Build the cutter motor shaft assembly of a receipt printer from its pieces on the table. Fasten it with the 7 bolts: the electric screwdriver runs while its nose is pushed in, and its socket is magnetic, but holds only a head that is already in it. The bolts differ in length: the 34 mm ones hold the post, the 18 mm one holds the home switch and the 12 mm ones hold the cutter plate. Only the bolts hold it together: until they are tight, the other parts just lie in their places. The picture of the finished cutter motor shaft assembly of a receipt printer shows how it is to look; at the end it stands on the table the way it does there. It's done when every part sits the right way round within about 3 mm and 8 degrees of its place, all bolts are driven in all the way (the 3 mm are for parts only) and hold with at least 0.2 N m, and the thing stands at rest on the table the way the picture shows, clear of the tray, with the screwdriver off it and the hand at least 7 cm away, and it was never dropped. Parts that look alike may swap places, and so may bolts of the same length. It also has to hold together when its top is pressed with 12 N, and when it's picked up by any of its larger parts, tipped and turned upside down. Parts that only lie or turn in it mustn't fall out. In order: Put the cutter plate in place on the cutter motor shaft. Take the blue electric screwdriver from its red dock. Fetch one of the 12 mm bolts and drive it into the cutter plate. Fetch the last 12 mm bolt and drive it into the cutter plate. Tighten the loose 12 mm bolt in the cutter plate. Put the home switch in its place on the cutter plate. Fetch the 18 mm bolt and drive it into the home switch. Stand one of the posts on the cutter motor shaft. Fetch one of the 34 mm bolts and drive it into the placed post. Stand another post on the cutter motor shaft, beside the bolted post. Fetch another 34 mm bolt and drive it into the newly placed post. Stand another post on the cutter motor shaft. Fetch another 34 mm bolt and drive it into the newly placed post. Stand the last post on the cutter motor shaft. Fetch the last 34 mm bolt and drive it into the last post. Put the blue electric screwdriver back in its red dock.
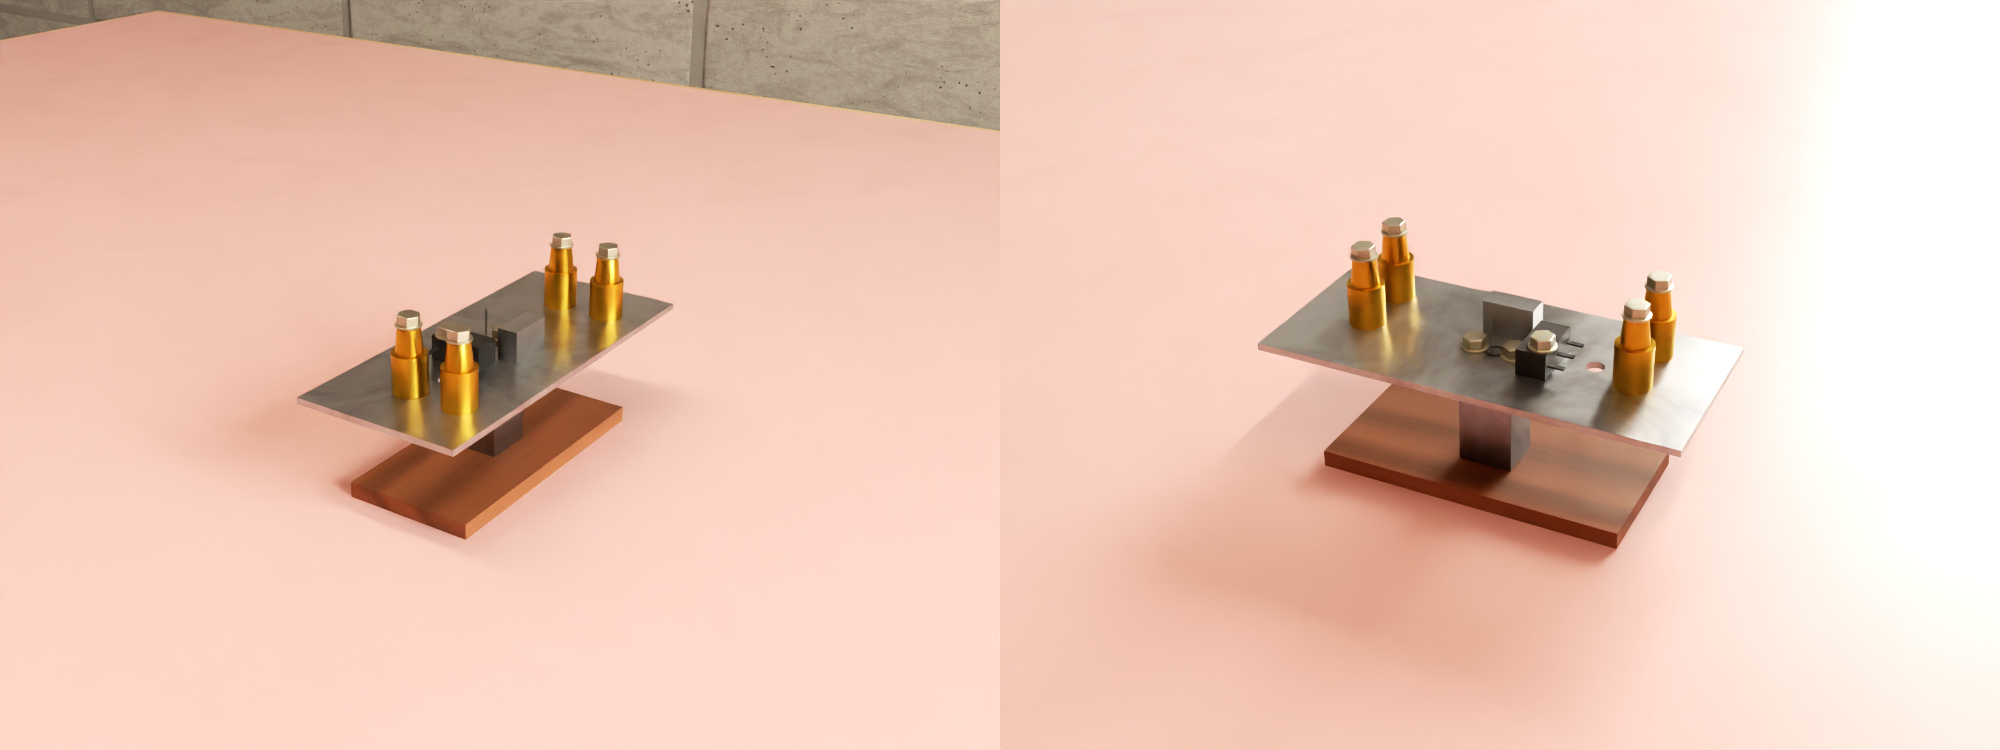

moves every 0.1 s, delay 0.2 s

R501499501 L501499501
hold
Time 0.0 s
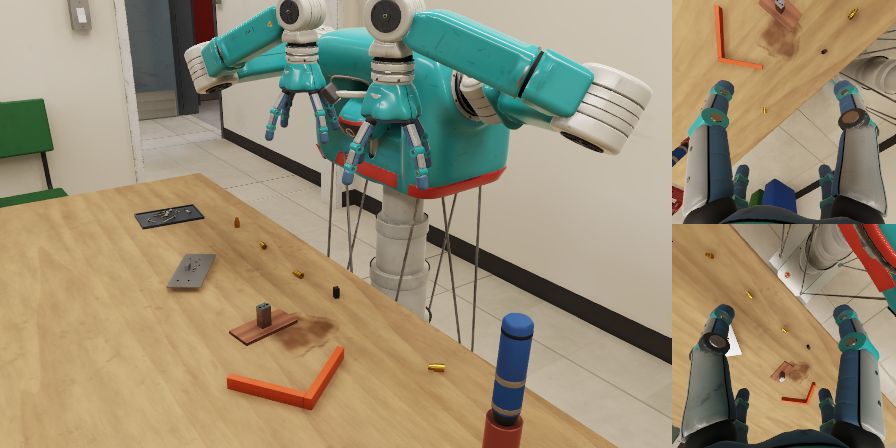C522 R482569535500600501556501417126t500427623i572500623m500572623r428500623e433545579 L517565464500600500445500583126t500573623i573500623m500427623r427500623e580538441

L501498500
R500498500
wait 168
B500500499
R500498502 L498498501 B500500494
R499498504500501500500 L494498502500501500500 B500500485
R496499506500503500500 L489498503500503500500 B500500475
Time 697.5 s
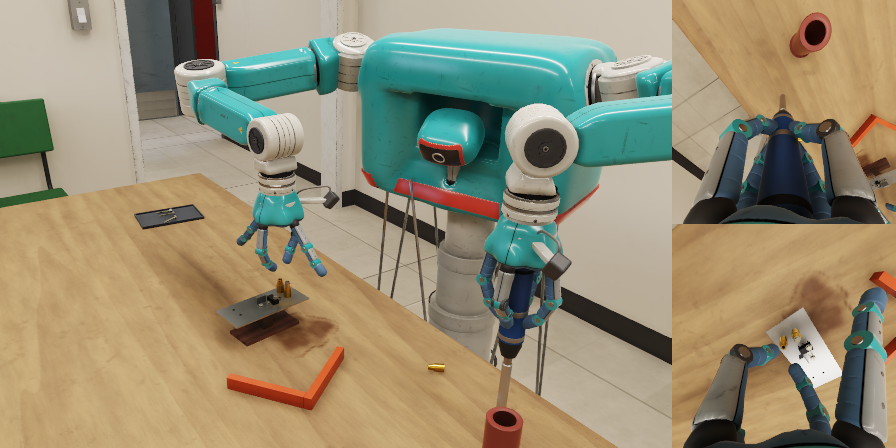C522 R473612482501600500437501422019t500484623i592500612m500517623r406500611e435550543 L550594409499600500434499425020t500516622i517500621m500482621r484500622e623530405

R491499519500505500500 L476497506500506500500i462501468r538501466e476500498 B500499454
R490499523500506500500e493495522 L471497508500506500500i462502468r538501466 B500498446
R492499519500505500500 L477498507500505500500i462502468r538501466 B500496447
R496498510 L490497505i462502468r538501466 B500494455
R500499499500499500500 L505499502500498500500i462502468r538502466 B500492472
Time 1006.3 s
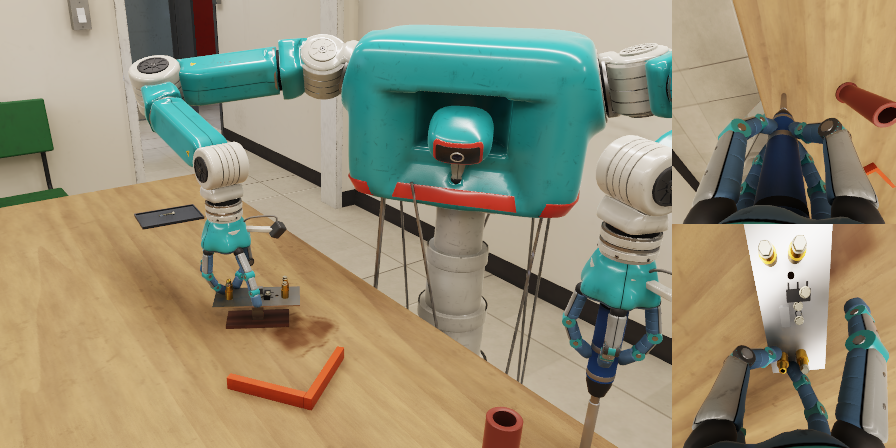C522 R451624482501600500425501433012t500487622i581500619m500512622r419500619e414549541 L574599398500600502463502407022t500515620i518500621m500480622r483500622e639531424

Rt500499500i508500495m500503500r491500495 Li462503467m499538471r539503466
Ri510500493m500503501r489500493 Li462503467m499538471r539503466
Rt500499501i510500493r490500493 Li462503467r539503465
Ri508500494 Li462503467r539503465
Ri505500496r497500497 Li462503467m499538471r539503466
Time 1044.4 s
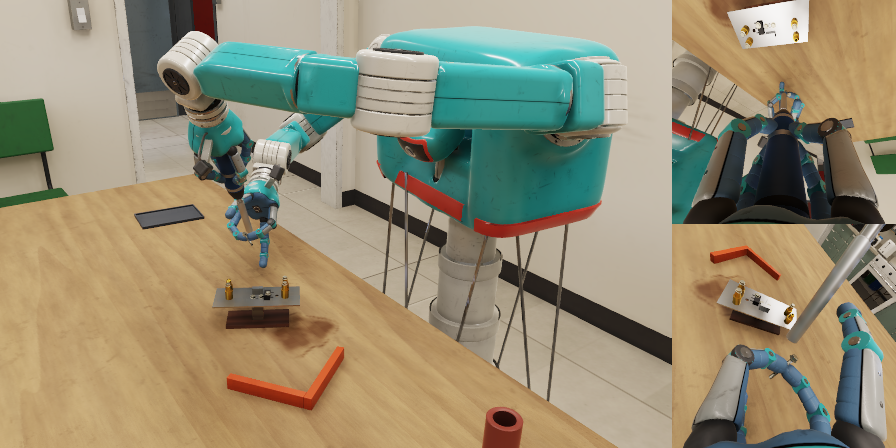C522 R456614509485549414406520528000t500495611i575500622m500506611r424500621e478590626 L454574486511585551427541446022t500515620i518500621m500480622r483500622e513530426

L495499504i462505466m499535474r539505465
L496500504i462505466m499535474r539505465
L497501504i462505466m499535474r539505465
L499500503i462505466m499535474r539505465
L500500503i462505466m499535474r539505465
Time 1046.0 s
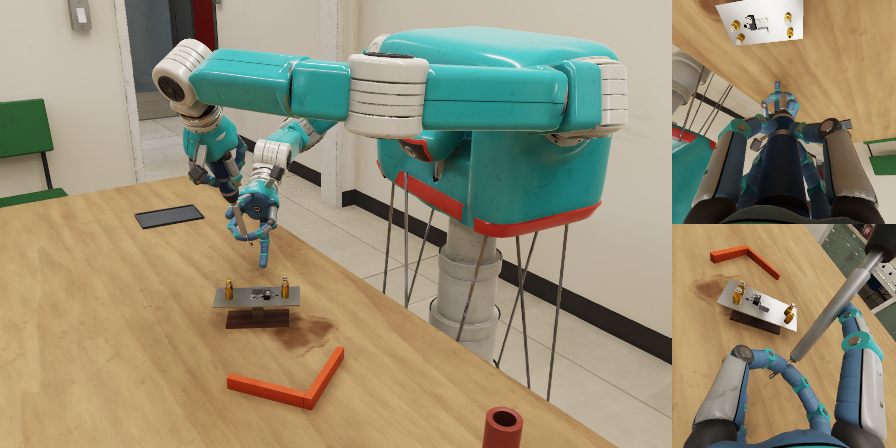C522 R456614509485549414406520528000t500495611i575500622m500506611r424500621e478590626 L452577489510585551428542445022t500515620i518500621m500480622r483500622e511532430

R501497500500500500500 L500498501499498499500i462505466m499535474r539505465
L500498501499494497500i462505466m499535474r539505465
L500498501499492496500i462505466m499535474r539505465
R501497500500500500500 L501499500499492496500i462505466m499535474r539505465
L501499500499492496500i462505466m499535474r539505465
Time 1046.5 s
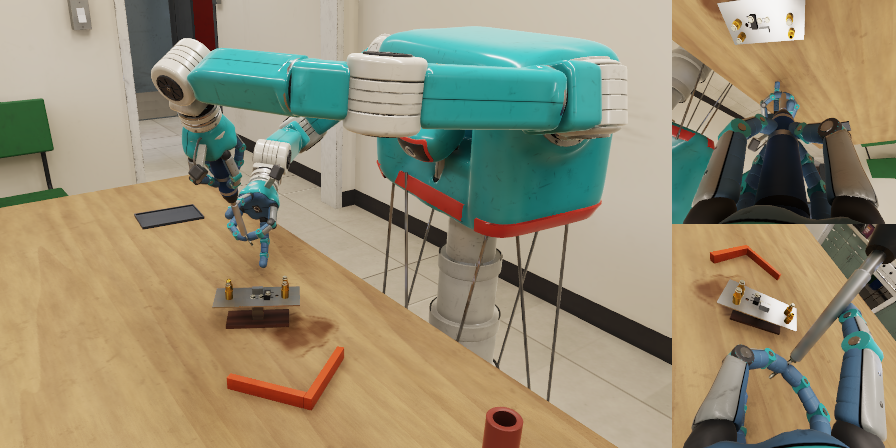C522 R456614509485549414406520528000t500495611i575500622m500506611r424500621e478590626 L451577489511586551431543442022t500515620i518500621m500480622r483500622e511532431

L501498500499492496500i462505466m499535474r539505465
L501498501499492496500i462505466m499535474r539505465
L501498501499492496500i462505466m499535474r539505465
L501498501499492496500i462505466m499535474r539505465
L501498501499492496500i462505466m499535474r539505465
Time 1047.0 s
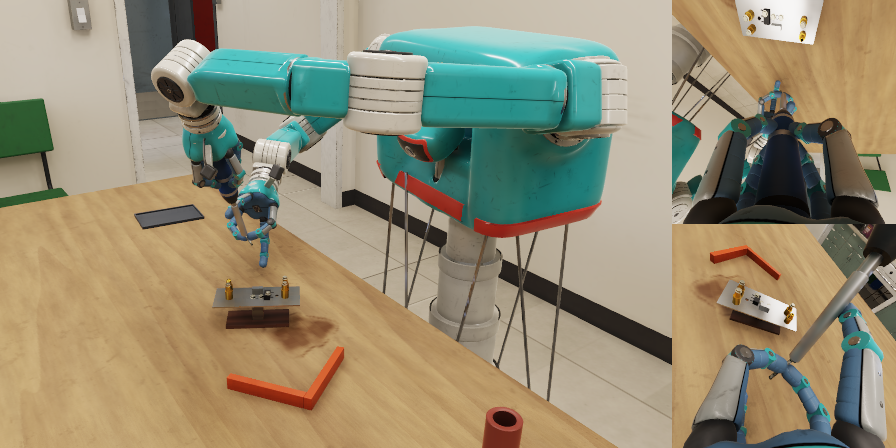C522 R456614509485550414406520528000t500495611i575500622m500506611r424500621e478590626 L451577489510585551444547432022t500515620i518500621m500480622r483500622e511531431

L502498500499494497500i462505466m499535474r539505465
L503499500i462505466m499535474r539505465
L503499500500499500500i462505466m499535474r539505465
L503498500i462505466m499535474r539505465
Li462505466m499535474r539505465
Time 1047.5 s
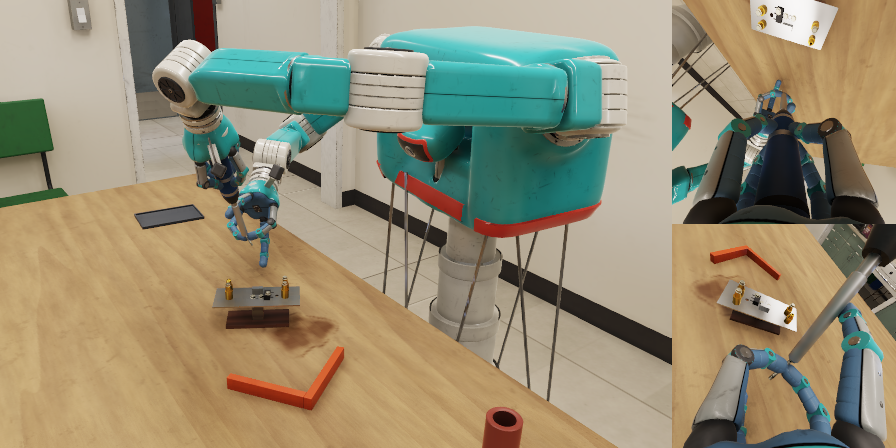C522 R456614509485549414406520528000t500495611i575500622m500506611r424500621e478590626 L452577489510586551455550426022t500515620i518500621m500480622r483500622e511531430

Li462505466m499535474r539505465
L502498501i462505466m499535474r539505465
Li462505466m499535474r539505465
Li462505466m499535474r539505465
Li462505466m499535474r539505465
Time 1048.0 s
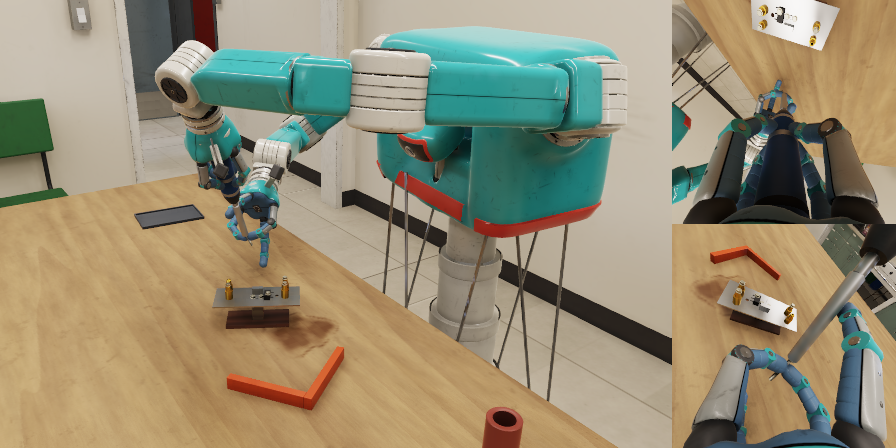C522 R456614509485549414406520528000t500495611i575500622m500506611r424500621e478590626 L452577489510585551456550425022t500515620i518500621m500480622r483500622e512530429

Li462505466m499535474r539505465
Rt500504497m500492493 Li462505466m499535474r539505465
Rt500503498m500493494 Li462505466m499535474r539505465
Rt500502499i501500500m500494495r499500500 Li462505466m499535474r539505465
Ri503500499m500495496r497500499 Li462505466m499535474r539505465
Rt500501499i505500498r496500498 Li462505466m499535474r539505465
Ri505500497r495500498 Li462505466m499535474r539505465
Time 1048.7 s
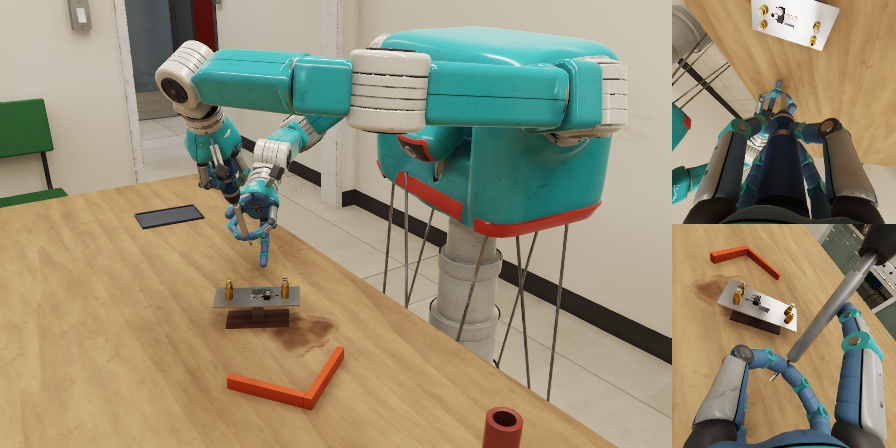C522 R456614509485549414406520528000t500495611i575500622m500506611r424500621e478590626 L452577489510585551456550425022t500515620i518500621m500480622r483500622e512531429

Ri506500497m500496496r495500497 Li462506466m499535474r539505465
Ri505500497m500496497r495500497 Li462506466m499535474r539505465
Ri505500497r496500497 L501497500i462506466m499535474r539505465
Rr496500498 L501496499i462506466m499535474r539505465
Rt500501500i503500498r497500498 L501494498i462506466m499535474r539505465
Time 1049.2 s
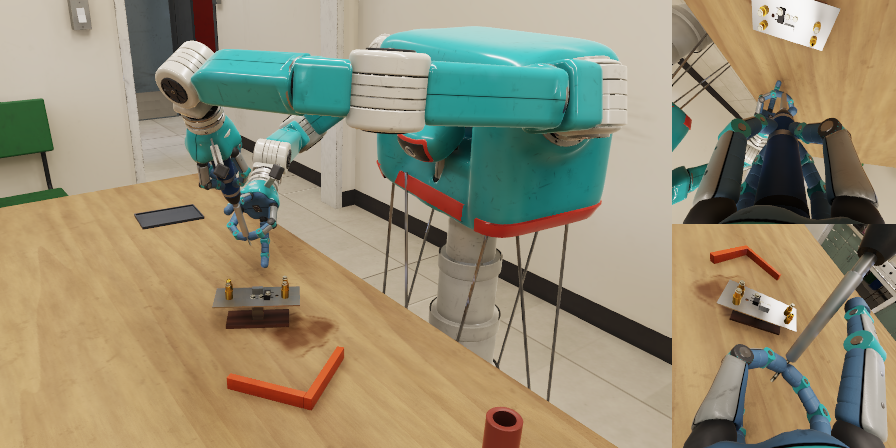C522 R456614509485549414406520528000t500494611i583500618m500506611r418500618e478590626 L452577489510585551456550425022t500515620i518500621m500480622r483500622e512531429

Rr497500499 L501492497i462506466m499535474r539505465
Ri502500499 L500490496i462506466m499535474r539505465
Rm500497497r499500499 L500488495i462506466m499535474r539506465
Ri501500499r498500498 L500486494i462506466m499535474r539506465
Rr497500497 L500485493i462506466m499535474r539506465
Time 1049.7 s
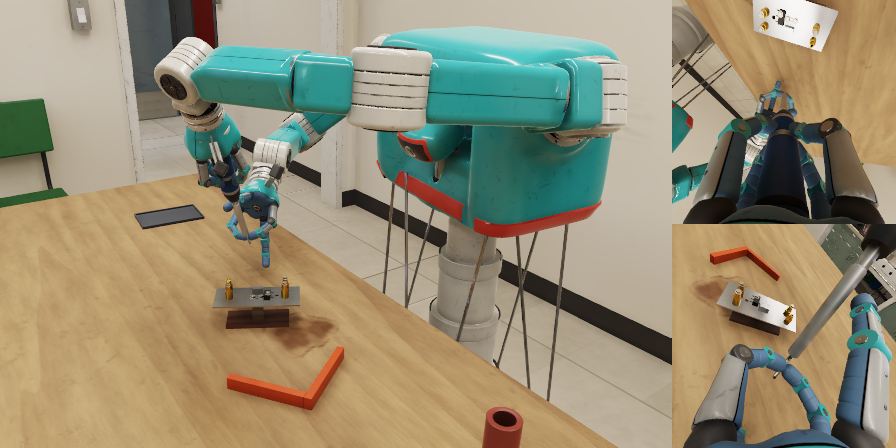C522 R456614509485549414406520528000t500494612i586500616m500506611r412500615e478590626 L452576488510585551456550425022t500515620i518500621m500480622r483500622e512530429

L499486493i462506466m499535474r539506465
Rt500502498m500497498 L500489495i462506466m499535474r539506465
R501499500t500502498m500499500 L500491498i462506466m499535474r539506465
Ri501500500 L500494499i462506466m499535474r539506465
Li462506466m499535474r539506465
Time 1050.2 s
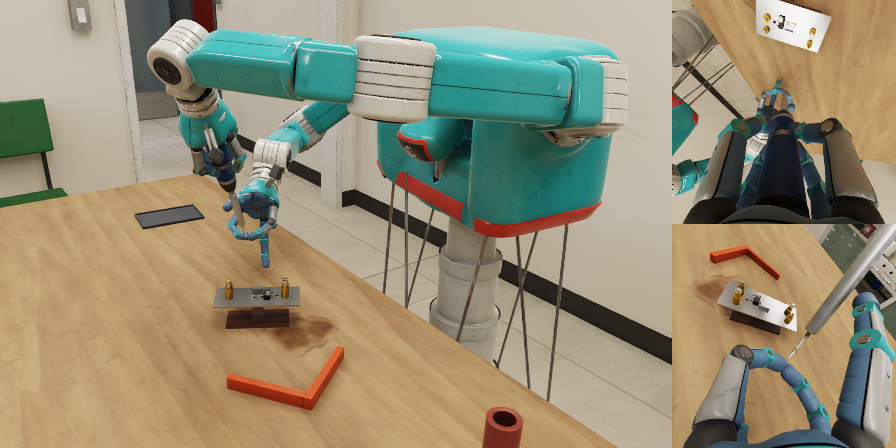C522 R456614509485550414406520528000t500494611i587500615m500505609r413500616e478590626 L452570484510585551456550425022t500515620i518500621m500480622r483500622e513527428

Li462506466m499535474r539506465
Li462506466m499535474r539506465
Ri501500499 Li462506466m499535474r539506465
Li462506466m499535474r539506465
Li462506466m499535474r539506465
Ri499500500 Li462506466m499535474r539506465
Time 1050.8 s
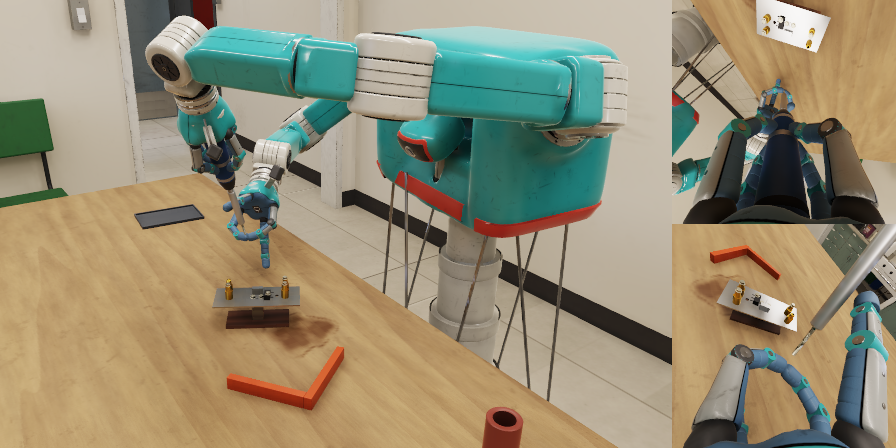C522 R456614509485550414406520528000t500495611i589500615m500505610r413500616e478590626 L451569484510586551456550425022t500515620i518500621m500480622r483500622e513527428

Li462506466m499535474r539506465
Li462506466m499535474r539506465
Li462506466m499535474r539506465
Li462506466m499535474r539506465
Li462506466m499535474r539506465
Li462506466m499535474r539506465
Li462506466m499535474r539506465
Li462506466m499535474r539506465
Li462506466m499535474r539506465
Li462506466m499535474r539506465
Li462506466m499535474r539506465
Li462506466m499535474r539506465
Li462506466m499535474r539506465
Li462506466m499535474r539506465
Li462506466m499535474r539506465
Li462506466m499535474r539506465
Li462506466m499535474r539506465
Li462506466m499535474r539506465
Li462506466m499535474r539506465
Li462506466m499535474r539506465
Li462506466m499535474r539506465
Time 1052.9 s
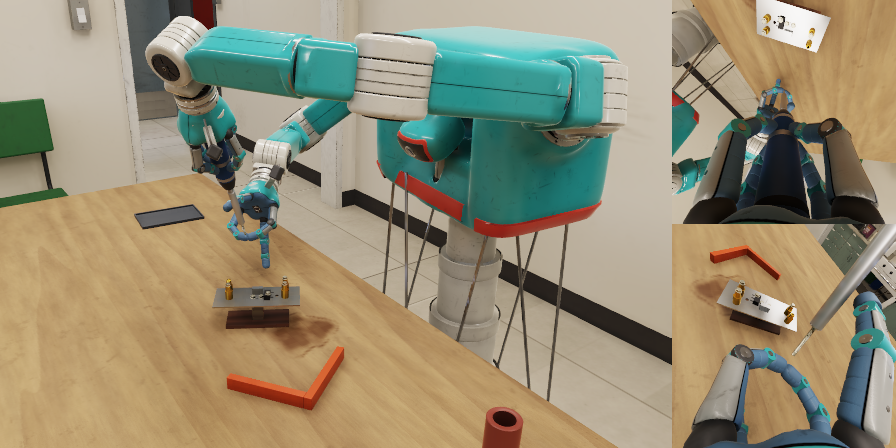C522 R456614509485549414406520528000t500495611i588500615m500505610r413500616e478590626 L451569484510586551456550425022t500515620i518500621m500480622r483500622e513527428

Li462506466m499535474r539506465
Li462506466m499535474r539506465
Li462506466m499535474r539506465
Li462506466m499535474r539506465
Li462506466m499535474r539506465
Li462506466m499535474r539506465
Li462506466m499535474r539506465
Li462506466m499535474r539506465
Li462506466m499535474r539506465
Li462506466m499535474r539506465
Li462506466m499535474r539506465
Li462506466m499535474r539506465
Rt500503498i501500500m500496498 L501496500i462506466m499535474r539506465
Rt500509493i500500501m500487490 L501492500499501501500i462506466m499535475r539506465
Rt500515486i497500502m500479480r498500498 L501488500497503503500i462506466m499535475r539506465
Rt500518482i495500503m500476473r499500500 L501489500494507505500i462506466m499535474r539506465
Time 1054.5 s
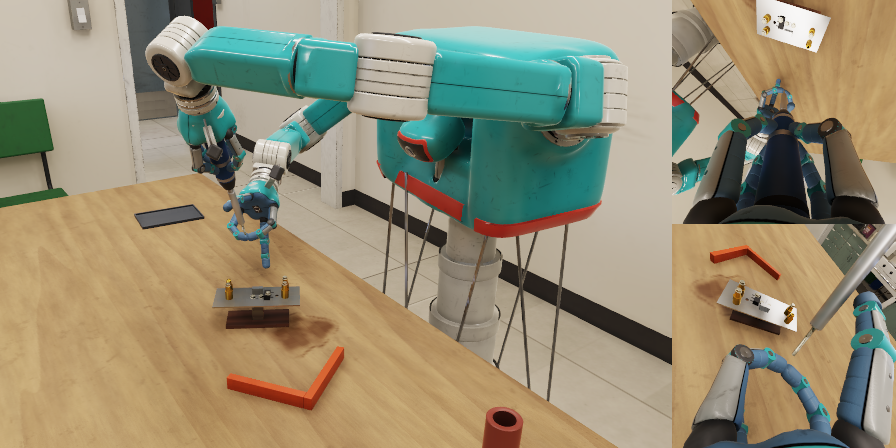C522 R456614509485549414406520528000t500495611i588500615m500505610r412500616e478590626 L451569484510586551456550425022t500515620i518500621m500480622r483500622e513527428

R501498500501500501500i497500502r499500499 L502492500492511507500i462506466m499535474r539506465
R502498497504498504500t500506495i502500499m500486489r497500497 L501495500491513507500i462506466m499535474r539506464
R505499493508494509500t500479511i508500495m500516510r494500495 L501497500490513507500i462506466m499535474r539506464
R509500488514489515500t500458514i509500493m500539513r492500493 L501498500490513507500i462506466m499535475r539506465
R512500484518485519500t500460512m500543512r493500494e472485471 L501499500490514507500i462506466m499535474r539506465
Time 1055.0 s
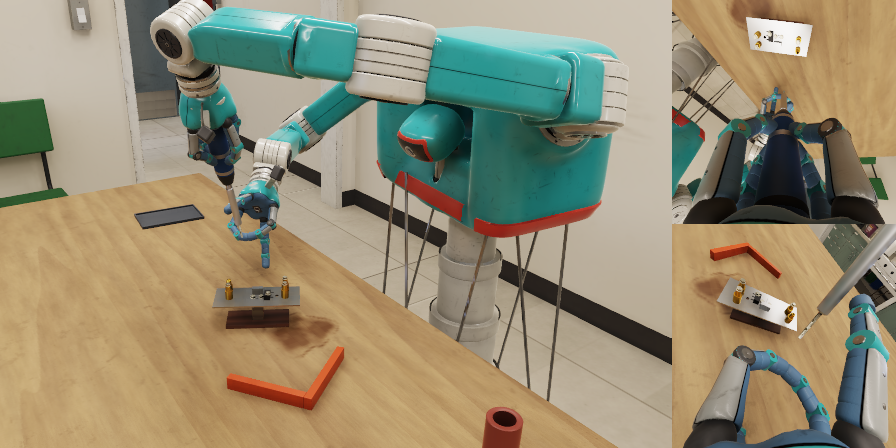C522 R457615509485551416405517528000t500497610i586500617m500504610r412500615e478590625 L451566484508592539440536428022t500515620i518500621m500480622r483500622e512522431

R513500481521481521500t500471504i503500498m500536506 L501499500490514506500i462506467m499535475r539506465
R514501481522478521500i503500497m500519501 L501500500489514505500i462506467m499535475r539506465
R514501481522477519500 L502500500489514504500i462506467m499535475r539506465
R514501481522476518500 L502501500490514504500i462506467m499535475r539506465
R515502480522474516500t500498500i503500497 L501501500491512503500i462506467m499535475r539506465
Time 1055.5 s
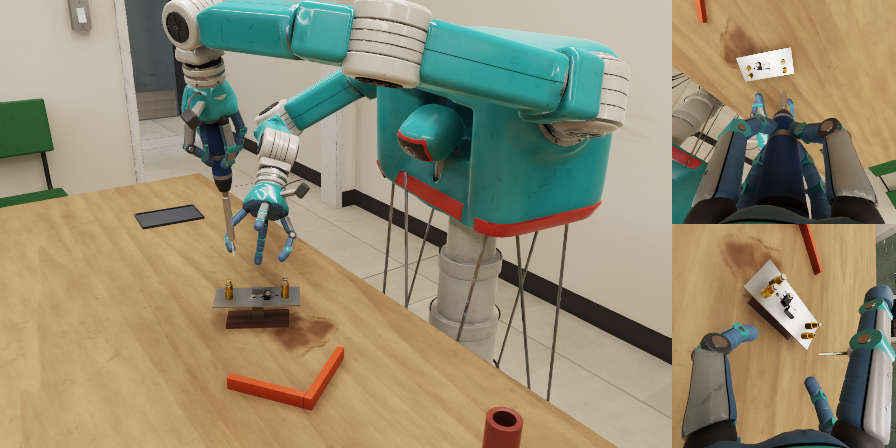C522 R462616500487572432402478496080t500454623i595500610m500547623r404500609e463582608 L451567483505598519420515442022t500515620i518500621m500480622r483500622e512518436

R514503480523473515500i503500497 L501501501493510502500i462506467m499535475r539506465
R513503481522473513500 L502502501495507501500i462506467m499535475r539506465
R514503482521472510500 L502502500497504501500i462506467m499535475r539506465
R512504484518475507500 Li462506467m499535475r539506465
R510505486515479505500 Li462506467m499535475r539506465
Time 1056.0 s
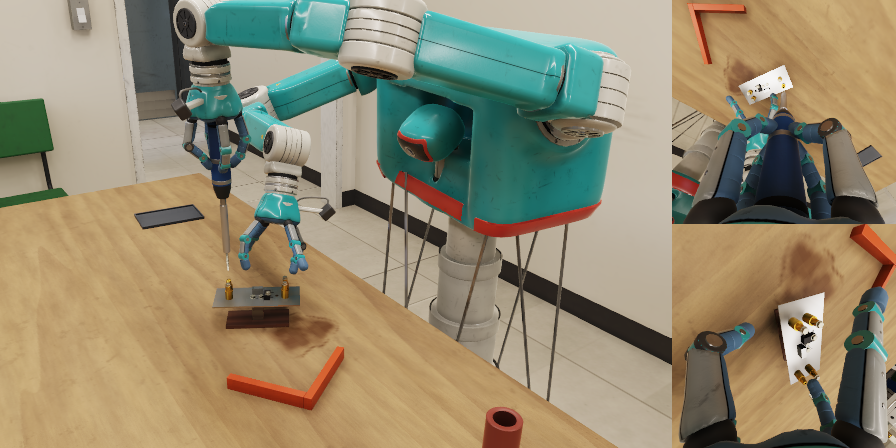C522 R469619490488591461428465440085t500451623i593500612m500550623r404500608e454569580 L451569482502600503409503459022t500515620i518500621m500480622r483500622e511516441

R507506491510486503500 Li462506467m499535475r539506465
R504506495505492501500 Li462506467m499535475r539506465
R502504498 Li462506467m499535475r539506465
Li462506467m499535475r539506465
Li462506467m499535475r539506465
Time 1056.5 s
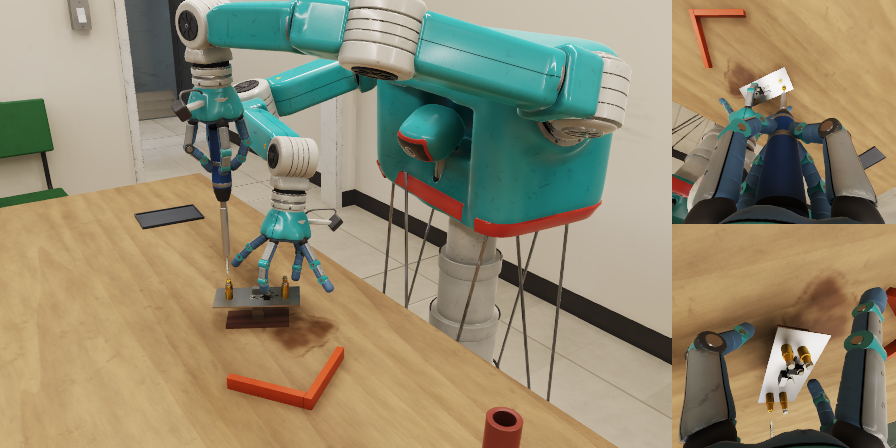C522 R474623484491598480456478413085t500451623i592500612m500550623r404500608e455563563 L452570482502600502409502460022t500515620i518500621m500480622r483500622e511516441

R501498500500500501500 Li462506467m499535475r539506465
Li462506467m499535475r539506465
Li462506467m499535475r539506465
Li462506467m499535475r539506465
Li462506467m499535475r539506465
